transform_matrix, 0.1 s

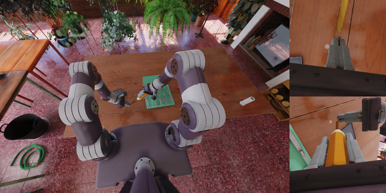R 378 -28 956, 0 64 -77, 0 77 64, 35. L 373 87 839, 0 -56 -83, -100 0 0, 2. Base. Camera 8 -8 1594, 49 -6 -87, -12 -99 0
right matrix: -1.000 0.002 0.004 0.378 0.004 0.770 0.638 -0.028 -0.002 0.638 -0.770 0.956; gripper: 0.035
left matrix: 0.000 -1.000 -0.004 0.373 -0.827 0.002 -0.563 0.087 0.563 0.003 -0.827 0.839; gripper: 0.002
base: 0.000 0.000 0.000

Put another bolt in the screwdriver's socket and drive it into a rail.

right matrix: -1.000 0.002 0.004 0.379 0.004 0.768 0.641 -0.027 -0.001 0.641 -0.768 0.955; gripper: 0.025
left matrix: 0.002 -1.000 -0.004 0.373 -0.827 0.001 -0.562 0.087 0.562 0.004 -0.827 0.839; gripper: 0.000
